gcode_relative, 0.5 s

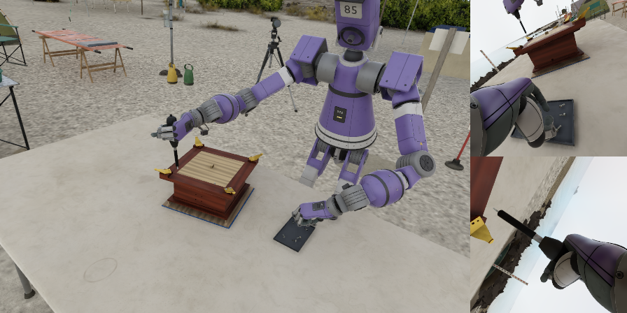R 746 -379 302, 65 -74 -18, 74 67 -4, 0, tips 12 50 118, 20 32 117, 7 41 73, -10 38 71. L 490 101 33, -11 -19 -98, -51 85 -12, 3, tips 18 -34 107, 18 -60 108, 7 -43 74, -10 -40 66. Base. Camera 1339 376 763, -71 -50 -49, -61 79 7

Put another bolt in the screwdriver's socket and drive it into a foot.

T1 G91 G1 X6.0 Y-17.4 Z-7.7 A-4.3 B-1.3 C-1.7 S0.0
T2 G91 G1 X-0.3 Y-1.4 Z-6.0 A-0.5 B-0.9 C-6.4 S2.6
